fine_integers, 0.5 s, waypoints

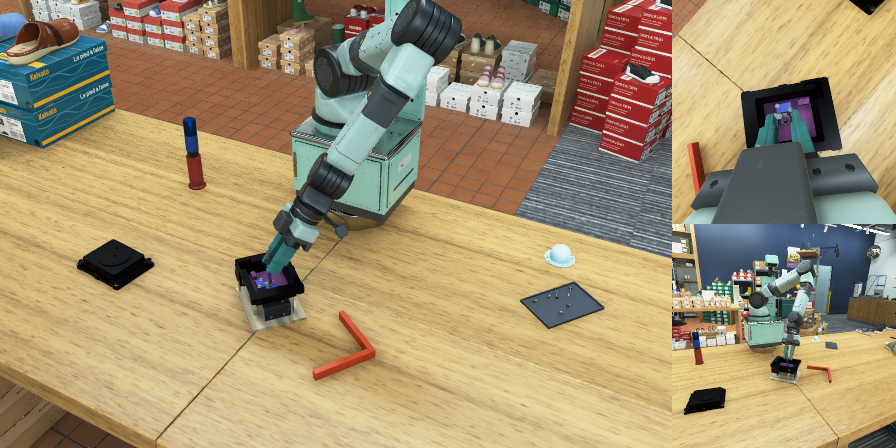R 412 20 112, 44 -38 -82, -65 -76 0, 22. Camera 1320 669 973, -72 -40 -57, -48 88 0
41200,2046,11155,26314,-9742,8341,2217

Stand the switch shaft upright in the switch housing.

42052,1535,14037,29435,-10896,18,2217
